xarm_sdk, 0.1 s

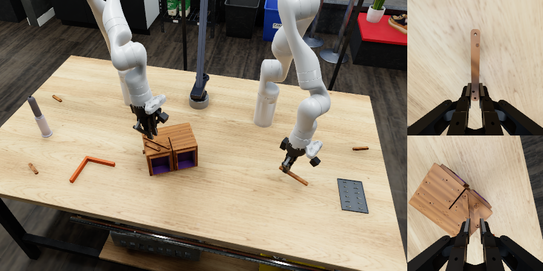R 462 -67 220, 0 12 -99, 94 -35 -4, 17. L 389 445 76, 1 -9 -100, 90 -44 4, 13. Camera 1250 296 1046, -69 -15 -70, -22 98 1
right.set_servo_cartesian([461.9, -67.4, 219.9, -177.5, -6.7, 69.1])
right.set_gripper_position(170)
left.set_servo_cartesian([389.0, 445.5, 76.3, 177.4, 4.4, 64.0])
left.set_gripper_position(128)

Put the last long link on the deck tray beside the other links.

right.set_servo_cartesian([463.5, -67.3, 265.3, -171.3, -16.5, 62.9])
left.set_servo_cartesian([388.9, 412.3, 100.9, 172.1, 9.8, 52.3])
left.set_gripper_position(4)
